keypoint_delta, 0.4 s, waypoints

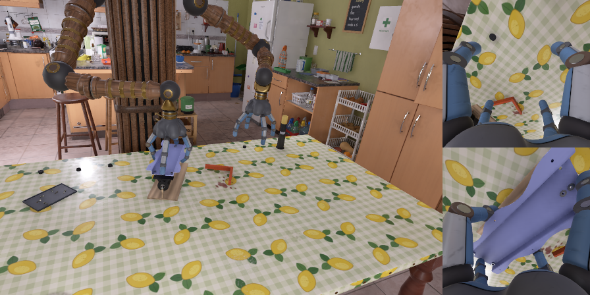R -183 534 1029, -1 100 0, 100 1 -4, 94, tips 0 -62 178, 139 0 163, 0 51 178, -139 0 164. L 198 501 1283, -4 100 -1, 96 5 29, 186, tips 0 103 179, 103 0 179, 0 -103 179, -103 0 179. Base. Camera 1394, 3 42 91, 100 -6 0

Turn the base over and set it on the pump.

R499507500515500498485499500t500517497i493500505m501479495r507500505 L500504502509492508510510501i501500501m500500501r500500500 B500500500
